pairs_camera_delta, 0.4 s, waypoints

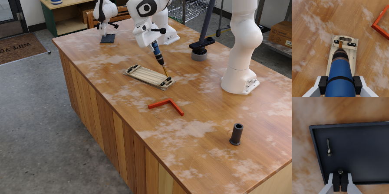R -311 -478 2131, 0 79 61, -7 61 -79, 2. L 49 -274 1548, 44 86 27, -47 48 -74, 36. Camera 917, -2 -80 -60

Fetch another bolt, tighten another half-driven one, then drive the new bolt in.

R: position x=+0 y=+0 z=+0 rotation rx=+0.0 ry=+0.0 rz=+0.1 grip=-2 | L: position x=+53 y=-7 z=-36 rotation rx=+10.8 ry=-9.1 rz=+12.0 grip=-36
